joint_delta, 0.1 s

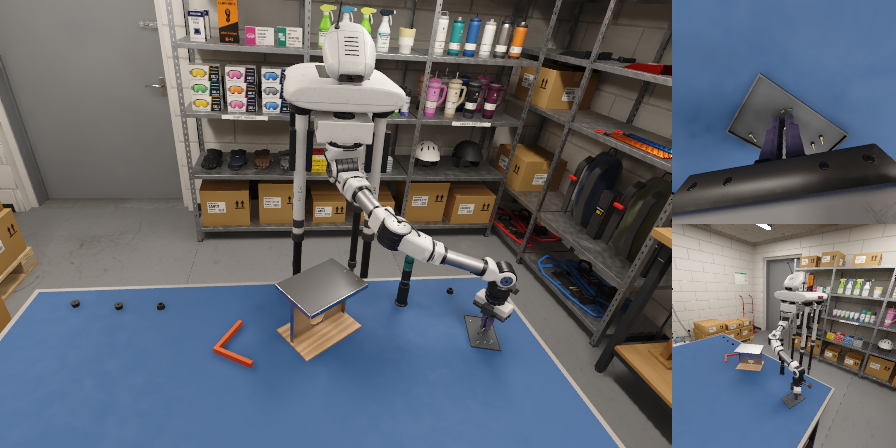R joints -16 78 -98 61 -96 77 -47, 677 465 777, -1 1 -100, 83 56 0, 6. Torso joints 680. Base. Camera 1573 -202 1700, -86 12 -50, 10 99 7

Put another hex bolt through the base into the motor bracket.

R527518505541505516536494
